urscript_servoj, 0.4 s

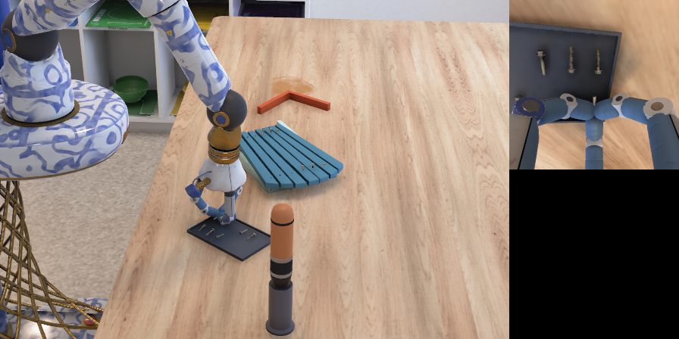R joints 36 49 17 107 -15 34 -129, 448 -143 7, -9 12 -99, -46 88 15, 1, tips 0 -8 132, 7 4 132, -7 4 132. Torso joints 529. Base. Camera 632 -1567 903, -7 87 -48, 100 8 0
servoj([0.6336, 0.8466, 0.2944, 1.8719, -0.2659, 0.5915, -2.2457])
rq_move(254)
set_thumb([0.000, -0.008, 0.132])
set_index([0.007, 0.004, 0.132])
set_middle([-0.007, 0.004, 0.132])
set_torso([0.529])
set_base([0.000, 0.000, 0.0000])

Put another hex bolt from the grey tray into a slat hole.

servoj([0.6315, 0.7313, 0.3442, 1.8761, -0.2293, 0.7019, -2.2281])
rq_move(255)
set_thumb([0.000, -0.005, 0.130])
set_index([0.002, 0.001, 0.128])
set_middle([-0.003, 0.002, 0.130])
set_base([0.000, 0.000, 0.0001])
